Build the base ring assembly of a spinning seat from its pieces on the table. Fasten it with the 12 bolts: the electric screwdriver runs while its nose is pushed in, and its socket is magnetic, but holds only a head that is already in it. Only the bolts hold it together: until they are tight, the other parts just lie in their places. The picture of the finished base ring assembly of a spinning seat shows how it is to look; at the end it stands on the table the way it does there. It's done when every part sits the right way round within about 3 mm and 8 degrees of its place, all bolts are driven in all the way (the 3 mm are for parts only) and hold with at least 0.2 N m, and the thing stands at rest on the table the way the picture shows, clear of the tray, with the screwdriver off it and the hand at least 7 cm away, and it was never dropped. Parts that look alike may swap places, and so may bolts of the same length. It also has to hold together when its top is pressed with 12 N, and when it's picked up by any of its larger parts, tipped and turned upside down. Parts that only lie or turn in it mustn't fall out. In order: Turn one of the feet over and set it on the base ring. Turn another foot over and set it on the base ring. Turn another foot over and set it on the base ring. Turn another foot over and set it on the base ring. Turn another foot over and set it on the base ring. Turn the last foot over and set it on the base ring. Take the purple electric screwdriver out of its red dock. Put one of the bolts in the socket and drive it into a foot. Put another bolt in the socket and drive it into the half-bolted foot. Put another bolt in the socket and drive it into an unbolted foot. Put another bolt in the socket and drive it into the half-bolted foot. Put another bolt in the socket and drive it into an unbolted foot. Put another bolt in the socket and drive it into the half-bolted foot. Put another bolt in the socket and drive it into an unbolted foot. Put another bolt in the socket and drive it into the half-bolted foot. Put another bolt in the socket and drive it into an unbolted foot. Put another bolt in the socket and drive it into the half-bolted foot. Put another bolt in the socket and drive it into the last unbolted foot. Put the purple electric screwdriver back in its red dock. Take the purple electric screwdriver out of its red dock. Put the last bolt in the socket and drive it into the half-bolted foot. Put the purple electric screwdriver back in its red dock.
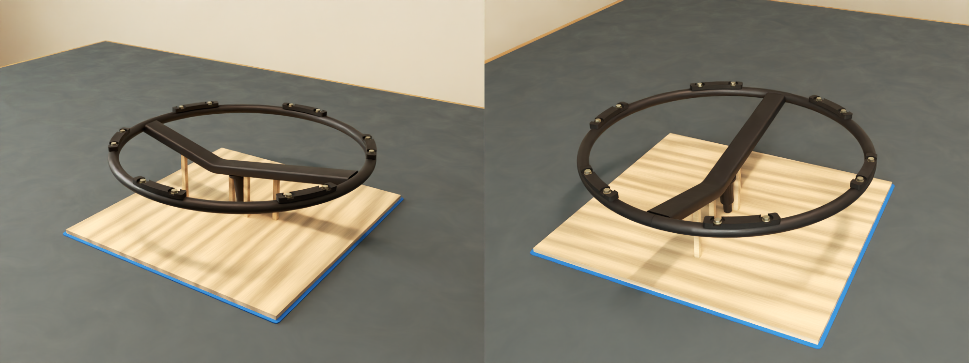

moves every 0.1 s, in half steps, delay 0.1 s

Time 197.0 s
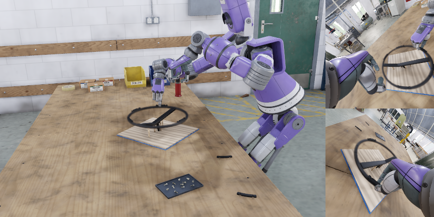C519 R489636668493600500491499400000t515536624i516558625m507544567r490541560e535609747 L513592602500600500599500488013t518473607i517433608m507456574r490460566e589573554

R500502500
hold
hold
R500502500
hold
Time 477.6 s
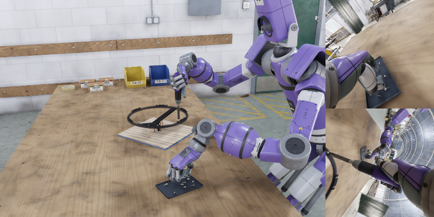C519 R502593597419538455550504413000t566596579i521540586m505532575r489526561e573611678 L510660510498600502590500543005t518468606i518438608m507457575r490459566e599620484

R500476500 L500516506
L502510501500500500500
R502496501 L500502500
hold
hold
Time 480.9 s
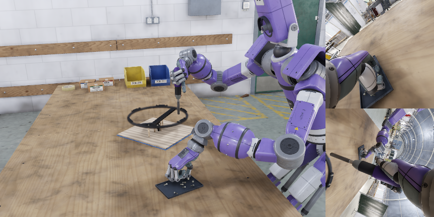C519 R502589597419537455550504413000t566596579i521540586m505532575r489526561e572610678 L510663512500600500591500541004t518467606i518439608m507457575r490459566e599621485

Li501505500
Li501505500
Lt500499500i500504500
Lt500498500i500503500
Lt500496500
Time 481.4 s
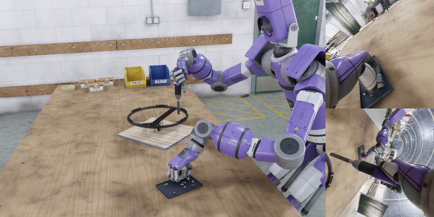C519 R502589597419537455550504413000t566596579i521540586m505532575r489526561e572610678 L510663512500600500591500541000t518462606i519447607m507457575r490459566e599621485

L500502500t500496500
Lt500500499
Lt500498498i500503498m500500497r500500498
L500502500t501496497i501506497r500500497
L502498501t501491495i502509495m500500497
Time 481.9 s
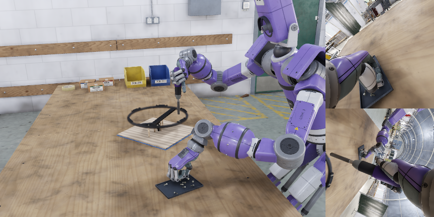C519 R502589597419537455550504413000t566596579i521540586m505532575r489526561e572610678 L510663512500600500591500541000t518461606i519448607m507457573r490459564e599621485

L503492500t501489494i502511493m500500497r500500497
L501488498t501489493m500500497r500500497
L498484499t502488493i503512492m500500497
L497486500m500500497r500499497
L497488500m500500497
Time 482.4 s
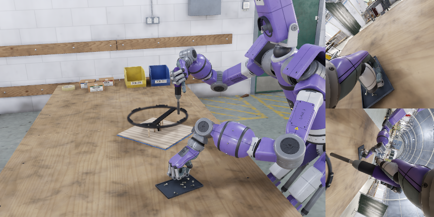C519 R502589597419537455550504413000t566596579i521540586m505532575r489526561e572610678 L510660512500600500591500541000t518461606i519448608m507456568r490459560e598620484

L498492499m500500497r500499497
Lm500500497
Lr500499498
Lm500499498
Lr500499499
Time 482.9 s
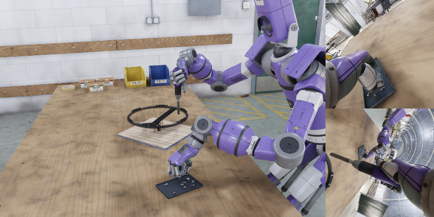C519 R502589597419537455550504413000t566596579i521540586m505532575r489526561e572610678 L510659512500600500591500541000t518461606i519448608m507455563r490457556e598620484

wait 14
Li503512491
hold
hold
L500494500
L502484501t501488494
L499470507500510497500
L495462517499532492500
L492462525499552489500
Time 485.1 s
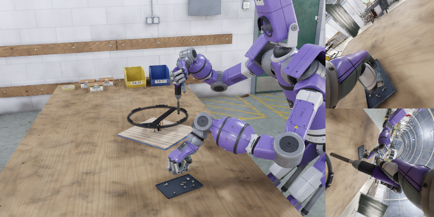C519 R502589597419537455550504413000t566596579i521540586m505532575r489526561e572610678 L510654513502600500595498532000t518460606i519448608m507455563r490457556e596618483

L492468527499566486500
L495476527499570483500
L493478529499572483500
L494478532501572487500
L494478532502572491500
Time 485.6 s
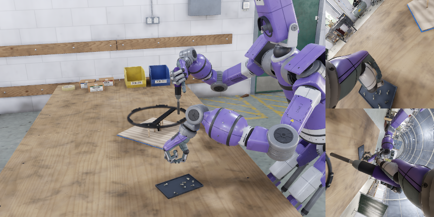C519 R502589597419537455550504413000t566596579i521540586m505532575r489526561e572610678 L508647520514599493595485473000t518460606i519448608m507455563r490457556e589610483

L494480532504572495500
L495480530504572501500
L498478530506572508500t501489494
L498476530511572515500
L499478528514568520500
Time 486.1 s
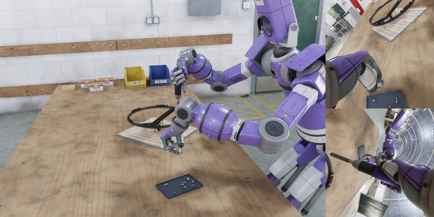C519 R502589597419537455550504413000t566596579i521540586m505532575r489526561e572610678 L507642528507599490565488425000t518460606i519448608m507455563r490457556e584607485

L496478529519566524500
R498498496500500497500 L496480526517564529500
R492496485497502495500 L496480526519560533500
R478494467494504489500 L497480527521558540500
R460492446490508481500 L495480530523554544500
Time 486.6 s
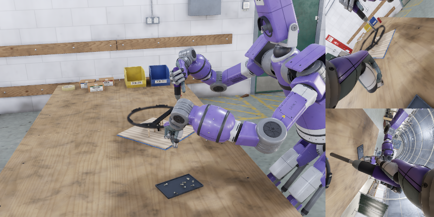C519 R499589594420539455548500413000t566596579i521540586m505532575r489526561e569610675 L505636537478597512508514401000t518460606i519448608m507455563r490457556e583609488

R446490428487510475500 L493482529523546550500
R439488415487510472500 L495484530525542554500e513526506
R439486409491508471500 L497486527525536557500
R440486410494508471500 L499488526527532561500
R439486415497508473500 L499488526528528559500
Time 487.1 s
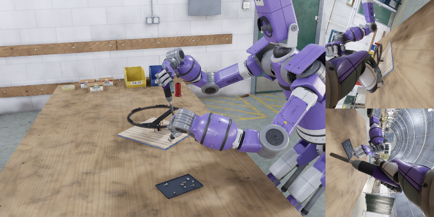C519 R484587573427554457539481410000t566596579i521540586m505532575r489526561e553605654 L502631545446571544462527411000t518460606i519448608m507455563r490457556e586616491

R434486415501506474500 L499490526528528559500i503512490
R434484415506506476500 L497490524523524552500
R438486416509506478500 L497494516517518539500
R456496432509504484500 L498494509511510523500
R481516454506502490500 L499498504
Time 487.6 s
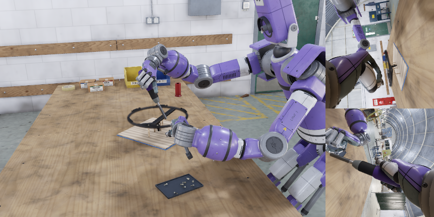C519 R469585552438569463531478408000t566596579i521540586m505532575r489526561e543588629 L501627551434537566437522425000t518460606i519448608m507455563r490457556e587622497

R502530480504502495500
R509530492
R511520496
R507510498 Li503513490
hold
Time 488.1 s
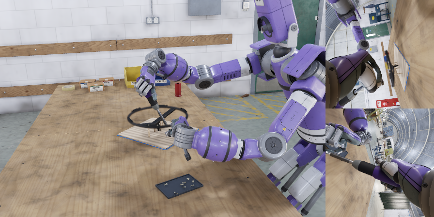C519 R470591549438570464530479407000t566596579i521540586m505532575r489526561e543591628 L501627551434536566437522426000t518460606i519448608m507455563r490457556e587623498

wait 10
Lt501490495
hold
hold
hold
L499496502500500503500
L494492500
L492488501
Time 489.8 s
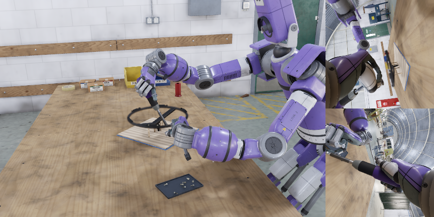C519 R470591549438570464530479407000t566596579i521540586m505532575r489526561e543591628 L501627551434535566437521425000t518460606i519448608m507455563r490457556e586622498

L493486502i503513489
L495486503
L496488505
L497492503
hold
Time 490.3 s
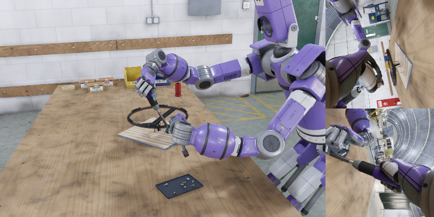C519 R470591549438570464530479407000t566596579i521540586m505532575r489526561e543591628 L499624552434535566437521425000t518460606i519448608m507455563r490457556e585621498

hold
hold
hold
hold
hold
L500498500
L498496499
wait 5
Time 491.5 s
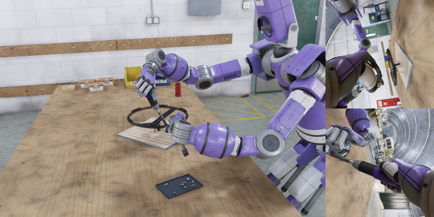C519 R470591549439570464530479407000t565596579i521540586m505532575r489526561e543591628 L499623552434535566437521425000t518460606i519448608m507455563r490457556e584621498

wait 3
L499500502
L499500504499498502500
L500498503493490502500
L502498501490482502500
L502498501487476502500
L500500503486472504500e532508475
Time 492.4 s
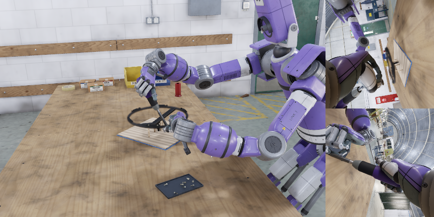C519 R470591549439570464530479407000t565596579i521539586m505532575r489526561e543591627 L499623552428537559443517419000t518460606i519449608m507455563r490457556e589623496

L500500503486470504500
L500500503486472504500
L502500501487478502500
L502498501493486502500t501490496
L502498501496492502500
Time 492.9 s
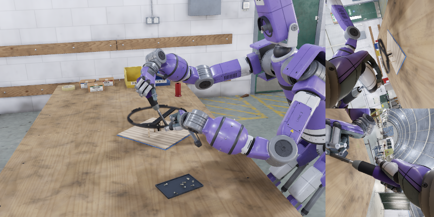C519 R470591549439570464530479407000t565596579i521539586m505532575r489526561e544591627 L498623552416541536463505407000t518460606i519449608m507455563r490457556e595624491

hold
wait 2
Li503513488
hold
hold
L499500502497492500500
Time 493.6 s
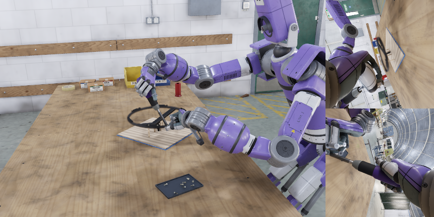C519 R470591549439571464530479407000t565596579i521539586m505532575r489526561e544591627 L499623552415541534465504406000t518460607i519448608m507455563r490457556e595624491

L499500502492484501500
L500498503487476502500
L500498503486474504500
L500500503486472504500
L500500503485472502500
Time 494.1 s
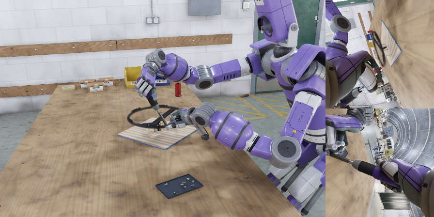C519 R470591549439570464530479407000t566596579i521539586m505532575r489526561e544591628 L498623551410541512484494402000t518460607i519448608m507455563r490457556e597624490

L502500501487476502500
L503500500490482502500
L501500498494488500500
L500500500497494500500t501487492i502510494
hold
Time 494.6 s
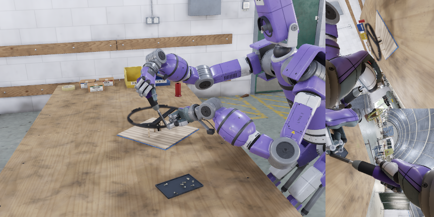C519 R470592549438570464530479407000t566596579i521539586m505532575r489526560e544591628 L498623551409540496498486401000t518460606i520450607m507455563r490457556e597626492

R502498501500502497500
Lt501489493
Lt501488492i502511493
hold
hold
L500500500501502498500
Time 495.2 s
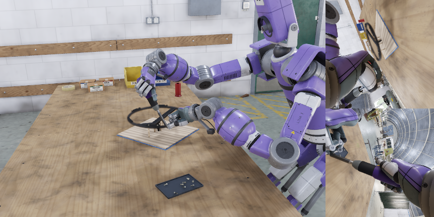C519 R470592549438570465530479407000t566595579i521539586m505532575r489526560e544591628 L498623551409540496498486401000t518459606i520450607m507455563r490457556e597626492

L498498499502506494500
L497496500505508488500
L497496500505508483500
L499498502503506479500t501488493
L499498502500504476500
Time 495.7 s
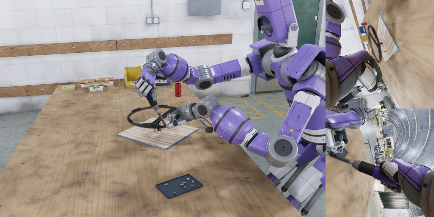C519 R470592549438570465530479407000t566595579i521539586m505532575r489526560e544591628 L498623551414550502492490401000t518459606i520450607m507455563r490457556e593623491

L499498502500502476500
L499496502500500479500
L499498502499498483500
Li502510493
hold
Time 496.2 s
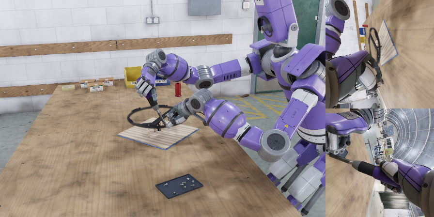C519 R470592549438570465530479407000t566595579i521539586m505532575r489526560e544591628 L498623551422563501490490401000t518459606i520450607m507455563r490457556e588619492

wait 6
Lt501492494i502506495m500500502r500501502
Lt500500498i500497499m499501507r500502506
Lt500507501i499491501m499501506r500502506
Lt500508502i499490502m500501508r500501506
Lt499508502m500500505r500501505
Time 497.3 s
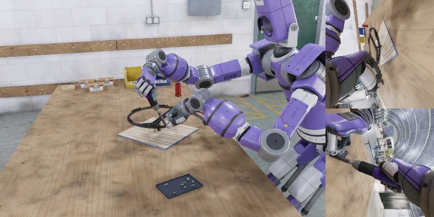C519 R470592549438570465530479407000t566595579i521539586m505532575r489526560e544591628 L498623551423563501490490401000t518464606i519442608m506457570r490459562e587619492

Lt499505500m500501503
R500498500 Lm500500502
Lt500500499
Lt500499500m500499501
hold
Lt500499500
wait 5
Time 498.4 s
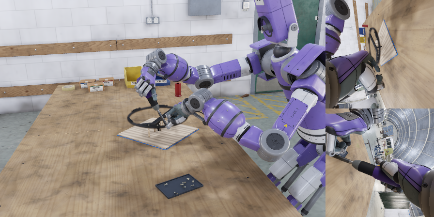C519 R470592549439571465529479407000t566595579i521539586m505532575r489526560e544591628 L498623551423563501490490401004t517467606i518439608m506456574r490460566e587619492

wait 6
R499496502 L503498500
R496490502 L510496501
R493482502500498500500 L517492499
R492474506 L524488497500498497500
R500474516500498503500 L526484491501492493500t500501500i499499499
R516482533502496507500 L523482480505478486500
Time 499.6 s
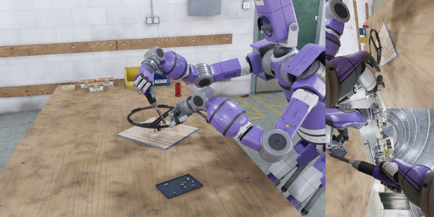C519 R469587550438570464531479407000t566595579i521539586m505532575r489526560e543588627 L503621550424565500492491401004t517467606i518439608m506456574r490460566e589618490

R537494551501492511500 L516480469510464477500
R553496567501488514500 L512478460512452468500
R562498581501486520500 L510478453513444464500
R565500587503484521500 L510478453513440464500
R564500585501484520500 L510482455513438467500
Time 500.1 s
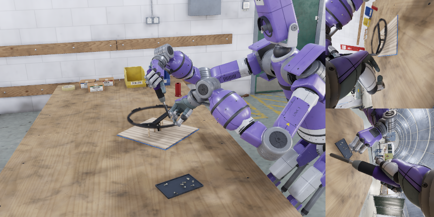C519 R482586568432560458543486411000t566595579i521539586m505532575r489526560e548599647 L507616539448583480533498406005t517468606i518438607m506456574r490460566e587615489

R565496581501484520500 L507488456514438469500
R571496583501482520500 L507498453515436471500
R572496582501482520500 L505504451514434475500
R569498585501484520500e559516584 L505510451513432479500
R565496587501484520500 L507516453512434484500
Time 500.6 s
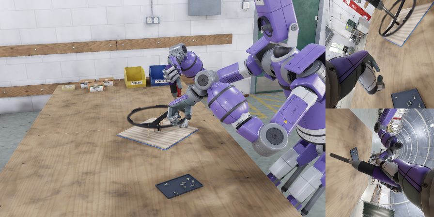C519 R499585588428547449556496417000t566595579i521539586m505532575r489526560e561607668 L510616527484595473578496438005t517468606i518438607m506456574r490460566e584613490

R559498587503484518500 L508524451513432488500
R550508573502486515500 L510530450512430489500
R531524549502492510500 L511534451512432492500
R514536526500496506500 L512540450512430495500
R502538510500498500500 L512544450510430501500
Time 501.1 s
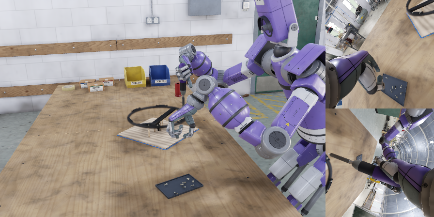C519 R510589604427538442564504423000t566595579i521539586m505532575r489526560e575610681 L514624514507598483599492494005t517468606i518438607m506456574r490460566e588617491

R499528502 L512548450507430504500
R500516500 L514556451508432507500
R502506501 L516564455506432511500
L516572455505430512500
L513572455504432514500
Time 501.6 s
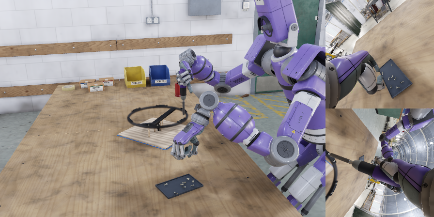C519 R510593604428538442564504423000t566595579i521539586m505532575r489526560e577612681 L517639502507600495585497553005t517468606i518438607m506456574r490460566e596626493

L509574457504438514500
L508570467504450511500
L506558481502468507500
L502546491500484503500
L500530497
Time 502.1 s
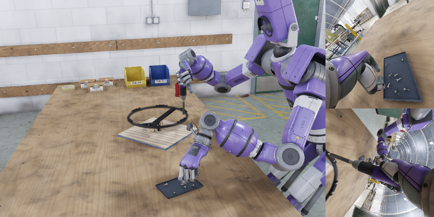C519 R509593604428538442564504423000t566595579i521539586m505532575r489526560e577612681 L519655495500600500559501581005t517468606i518438607m506456574r490460566e603633498

hold
L500504500
hold
hold
hold
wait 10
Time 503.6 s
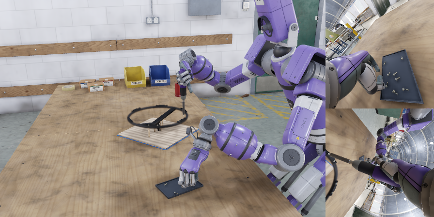C519 R509593604428538442564504423000t566595579i521539586m505532575r489526560e577612681 L518657495500600499559501580005t517468606i518438607m506456574r490460566e603634498

R500500500
R502508501
R502514501
R503512500
R501506498
R501502498
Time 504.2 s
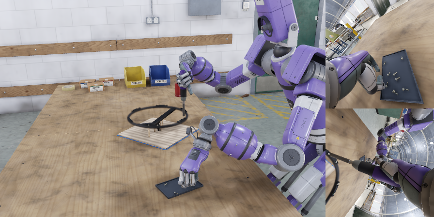C519 R510595604428538442564504423000t566595579i521539586m505532575r489526560e579614681 L518657495500600499559501580005t517468606i518438607m506456574r490460566e603634498

hold
R503502500
hold
hold
hold
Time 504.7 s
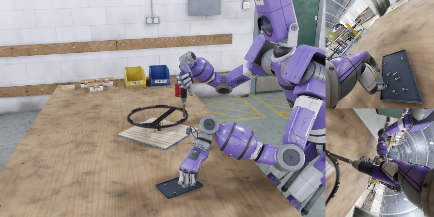C519 R510596604428538442564504423000t566595579i521539586m505532575r489526560e579614681 L518657495500600499559501580005t517468606i518438607m506456574r490460566e603634498

R500500500
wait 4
R502500501
hold
hold
R501500498
hold
hold
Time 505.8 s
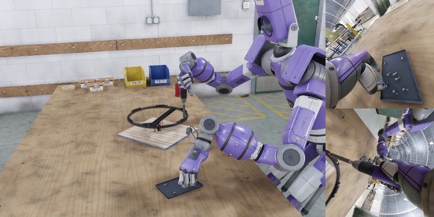C519 R510596604428538442564504423000t566595579i521539586m505532575r489526560e579614681 L518657495500600499559501580005t517468606i518438607m506456574r490460566e603634498

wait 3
R502500501
hold
R500502503
R500504503
R500508500
R500510497
R498512499
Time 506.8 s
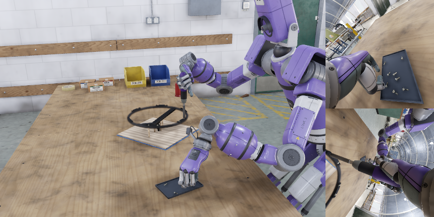C519 R510597604428538442564504423000t566596579i521539586m505532575r489526560e580615681 L518657495500600499559501580005t517468606i518438607m506456574r490460566e603634498

R497514497r500504493
hold
R498510499
hold
R497510500
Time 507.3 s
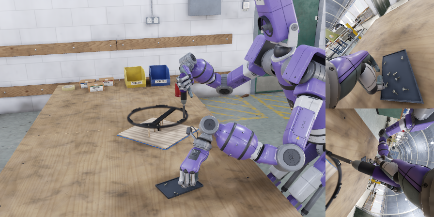C519 R510599604428539442564504423000t565596579i521539586m505532575r489526560e580615681 L518657495500600499559501580005t517468606i518438607m506456574r490460566e603634498

hold
R498508499
R500508497
hold
hold
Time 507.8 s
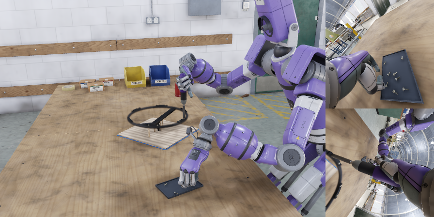C519 R510599604428539442564504423000t565596579i521539586m505532575r489526560e579615681 L518657495500600499559501580005t517468606i518438607m506456574r490460566e603634498

R500508500
hold
hold
R497508500
hold
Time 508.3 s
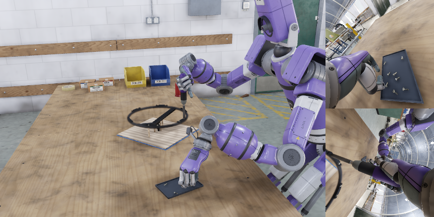C519 R510599604428539442564504423000t565596579i521539586m505532575r489526560e579615681 L518657495500600499559501580005t517468606i518438607m506456574r490460566e603634498

hold
hold
hold
hold
hold
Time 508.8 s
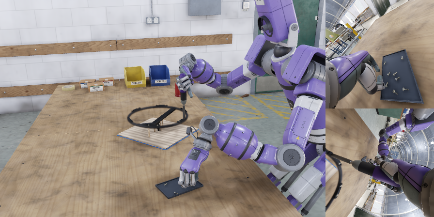C519 R510599604428539442564504423000t565596579i521539586m505532575r489526560e579615681 L518657495500600499559501580005t517468606i518438607m506456574r490460566e603634498

hold
hold
hold
hold
hold
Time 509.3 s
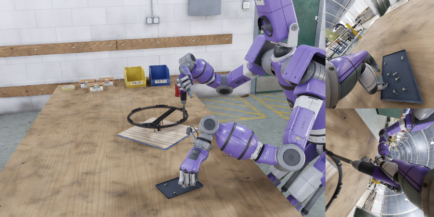C519 R510599604428539442564504423000t565596579i521539586m505532575r489526560e579615681 L518657495500600499559501580005t517468606i518438607m506456574r490460566e603634498

hold
R500508500
hold
R498508499
R498508499
